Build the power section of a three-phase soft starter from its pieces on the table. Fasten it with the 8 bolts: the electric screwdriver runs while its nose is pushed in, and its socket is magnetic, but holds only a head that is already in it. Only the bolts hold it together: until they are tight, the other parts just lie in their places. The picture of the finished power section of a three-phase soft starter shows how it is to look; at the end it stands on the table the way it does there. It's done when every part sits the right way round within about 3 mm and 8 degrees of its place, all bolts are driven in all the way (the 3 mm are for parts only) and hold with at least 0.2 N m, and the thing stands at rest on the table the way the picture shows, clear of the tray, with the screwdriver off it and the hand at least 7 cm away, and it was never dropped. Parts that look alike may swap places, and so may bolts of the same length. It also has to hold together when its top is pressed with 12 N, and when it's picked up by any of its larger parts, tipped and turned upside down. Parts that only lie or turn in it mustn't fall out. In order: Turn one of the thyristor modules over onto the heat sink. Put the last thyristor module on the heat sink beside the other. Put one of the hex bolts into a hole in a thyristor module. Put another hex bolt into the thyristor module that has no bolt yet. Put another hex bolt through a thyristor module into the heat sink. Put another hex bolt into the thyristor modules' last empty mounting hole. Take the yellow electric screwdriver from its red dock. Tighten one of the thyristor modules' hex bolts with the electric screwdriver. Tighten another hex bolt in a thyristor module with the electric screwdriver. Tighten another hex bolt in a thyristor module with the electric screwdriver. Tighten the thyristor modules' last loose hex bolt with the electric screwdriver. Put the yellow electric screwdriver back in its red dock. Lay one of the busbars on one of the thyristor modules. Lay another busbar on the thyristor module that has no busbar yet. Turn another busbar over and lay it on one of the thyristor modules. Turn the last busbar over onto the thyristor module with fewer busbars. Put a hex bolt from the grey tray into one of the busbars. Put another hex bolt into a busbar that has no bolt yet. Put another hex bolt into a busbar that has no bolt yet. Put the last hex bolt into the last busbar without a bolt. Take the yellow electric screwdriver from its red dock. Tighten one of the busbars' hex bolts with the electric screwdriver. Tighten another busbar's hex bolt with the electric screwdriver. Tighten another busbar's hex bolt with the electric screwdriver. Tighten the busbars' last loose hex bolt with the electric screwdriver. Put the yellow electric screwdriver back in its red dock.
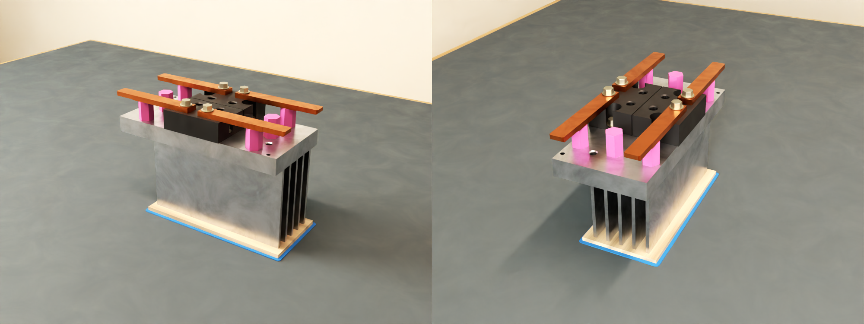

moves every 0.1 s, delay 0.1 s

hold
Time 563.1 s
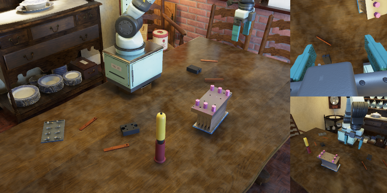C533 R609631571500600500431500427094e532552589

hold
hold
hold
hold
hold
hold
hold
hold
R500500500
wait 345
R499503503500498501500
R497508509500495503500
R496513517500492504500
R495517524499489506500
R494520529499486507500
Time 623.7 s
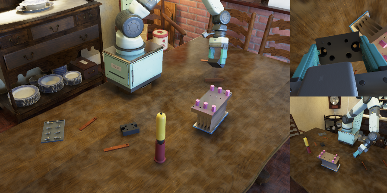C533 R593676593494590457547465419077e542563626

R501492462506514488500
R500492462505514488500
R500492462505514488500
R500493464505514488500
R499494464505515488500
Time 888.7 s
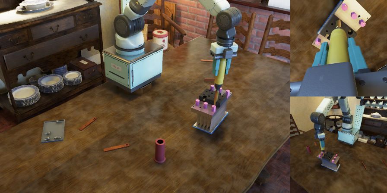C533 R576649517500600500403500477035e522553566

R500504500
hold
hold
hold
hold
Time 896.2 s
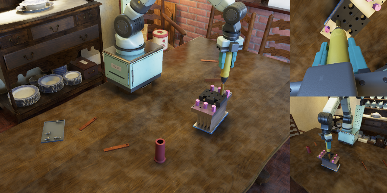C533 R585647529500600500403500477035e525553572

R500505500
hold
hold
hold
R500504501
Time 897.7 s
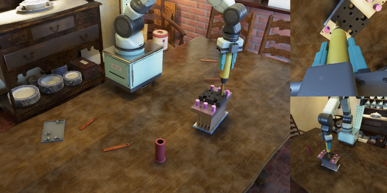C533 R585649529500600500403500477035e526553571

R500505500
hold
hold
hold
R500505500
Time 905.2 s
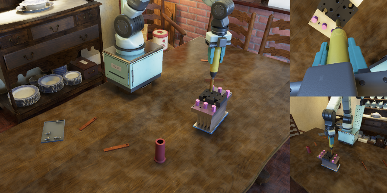C533 R574645536500600500403500477035e517546577

R500501500
R500501500
R500502500
R500504500
R500504500
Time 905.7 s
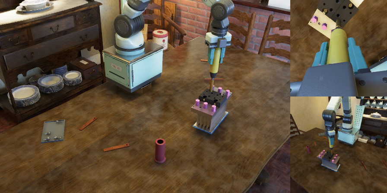C533 R574646536500600501403500477035e517546577

R500504500
R500504501
R500504500
R500502500
R500503500
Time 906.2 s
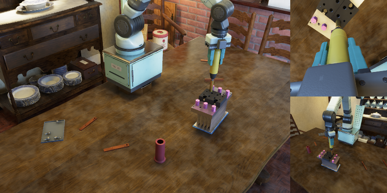C533 R574647536500600501403500477035e518546577

R500504500
hold
hold
R500503500
hold
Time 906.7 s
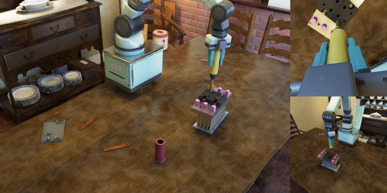C533 R574648536500600501403500477035e518546577

R500504500
hold
R500504501
hold
R500503500
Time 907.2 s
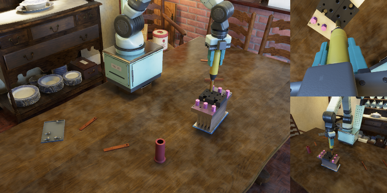C533 R574648536500600500403500477035e518547577

hold
hold
R499504500
hold
R500503500
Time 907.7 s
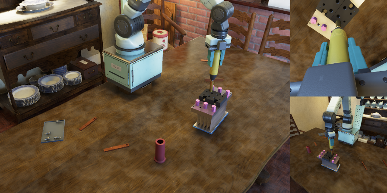C533 R574648536500600501403500477035e518547577

hold
hold
R500503500
R500504500
hold
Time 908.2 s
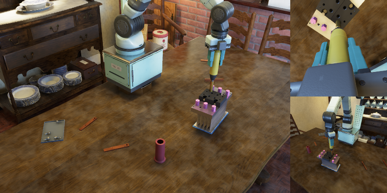C533 R574649536500600501403500477035e518547577

R500504500
hold
R499504500
hold
hold
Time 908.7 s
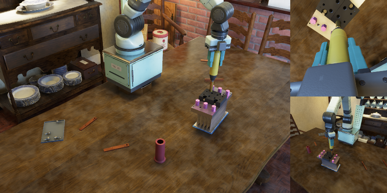C533 R574649536500600501403500477035e518547576

R500503500
hold
hold
hold
R500503500
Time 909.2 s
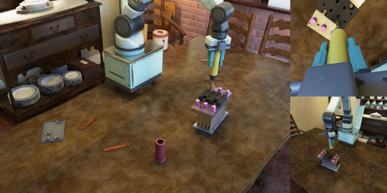C533 R574649536500600501403500477035e518547576

hold
hold
hold
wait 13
R500500500
R500492500
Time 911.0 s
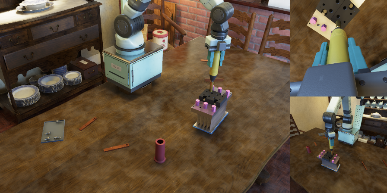C533 R574649536500600501403500477035e518547576

R500484500
R500475500
R499471497
R492470489
R484471479
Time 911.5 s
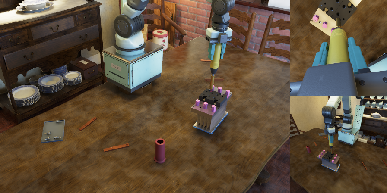C533 R574639536500600500403500477035e515545578

R477478470
R472484464
R468490461
R468495460
R467500459
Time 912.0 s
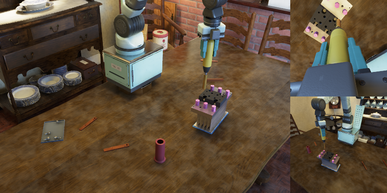C533 R560630519500600501403500477035e509543575

R468503460
R469504461
R467505461
R468506461
R468508461
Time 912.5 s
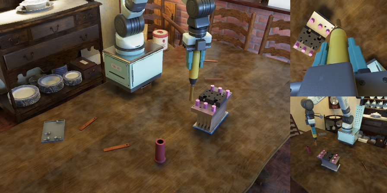C533 R543632497500600501403500477035e506546566

R468510463
R467512463
R465515463
R466518464
R467521467
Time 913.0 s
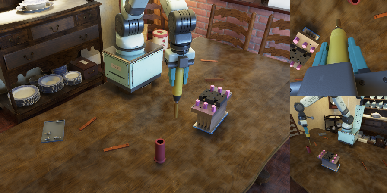C533 R526639478500600501403500477035e503553552

R470525470
R476530476
R481536482
R490539490e496517482
R496541496
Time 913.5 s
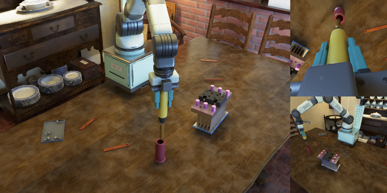C533 R513655465500600501403500477035e499563539

R499541500
R501538501
R501530501
R501521500
R500509500
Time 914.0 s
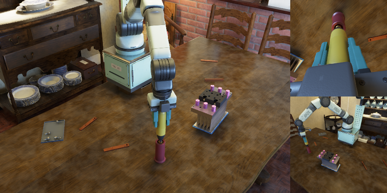C533 R513675465500600501403500477035e500572532

hold
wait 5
R500499500
R500501500
R500503500
R500504500
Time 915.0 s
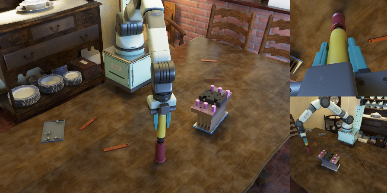C533 R513677464500600500403500477035e500573531

R500503500
R500503500
R500502500
R500502500
R499502500
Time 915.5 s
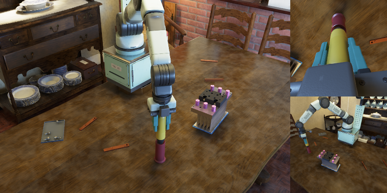C533 R513679465500600501403500477035e500574530

R500502501
R500502501
R500499500
hold
hold
hold
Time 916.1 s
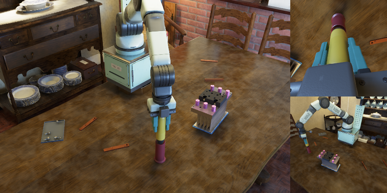C533 R512680465500600501403500477035e500574530

hold
hold
hold
hold
hold
R500499500500500500522
R500500500
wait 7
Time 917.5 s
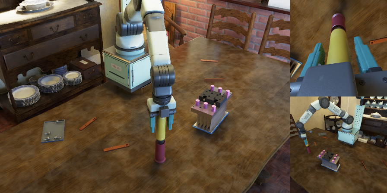C533 R512680465500600501403500477057e500574530

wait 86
R500499500
R500491500
R500481500
R499468499
R500457500
R505451501500499500500
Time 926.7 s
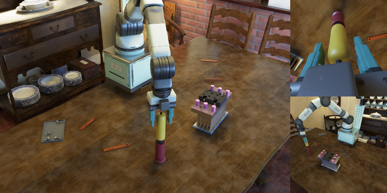C533 R512670465500600500403500477057e500571533

R513452503501497500495
R527467509502494501500
R541483515503492501500
R549496519504491501500
R551499521503490501500
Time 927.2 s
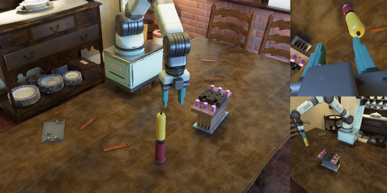C533 R525653469499600503405500468052e503564540

R549500523503490501500
R550500526503490501495
R546503527503490501500
R546506529503490501500
R544508530503490501500
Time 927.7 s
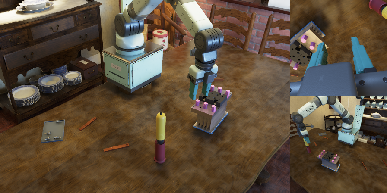C533 R550653482496600508413500451047e514565543

R544509533503490501500
R543509536503490501500
R541509536503490502495
R541510538503490502500
R538510537503490502500
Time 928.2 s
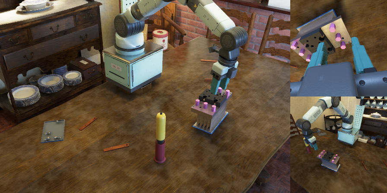C533 R573658500491599512423501436047e526569548

R536511539503490502500
R533512540502490502500
R530512542502491502500
R528512543502490502495
R527511544502490502500
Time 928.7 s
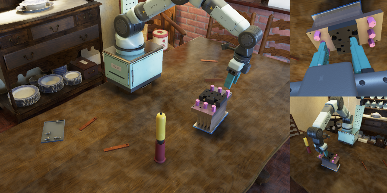C533 R590664521485598514435501424037e537573555

R528510547502490503500
R526512547502491503500
R524513547502490503500
R521513546502490502500
R520513549502490502495
